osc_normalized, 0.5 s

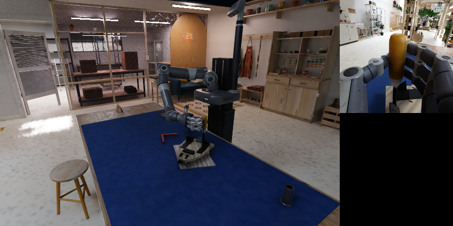R 366 299 211, -33 94 3, 94 33 0, 28, tips 0 -25 174, 30 26 178, 0 26 178, -30 26 177. Base. Camera 1134 1188 690, -47 -82 -33, -86 50 -2

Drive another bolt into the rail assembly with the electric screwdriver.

[0.000, -0.005, -0.003, 0.000, 0.000, 0.000, 0.83, 0.000, 0.000, 0.000, 0.000, 0.000, 0.000, 0.000, 0.000, 0.000, 0.000, 0.000, 0.000, 0.000, 0.000, 0.000]
